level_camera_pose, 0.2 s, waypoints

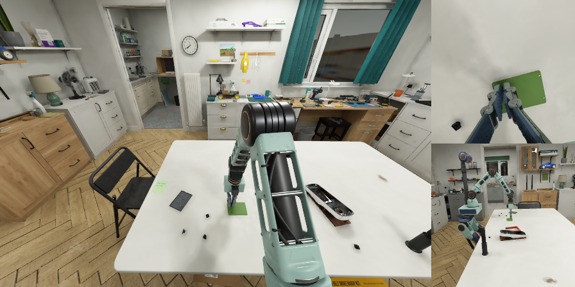R 85 698 482, -3 100 0, 100 3 2, 5. Base. Head 1 33. Camera 724, 0 54 84, 100 0 0
R521674370497600500600503502005 B500500500 E500500

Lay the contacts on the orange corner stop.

R522672370497600500600503502000
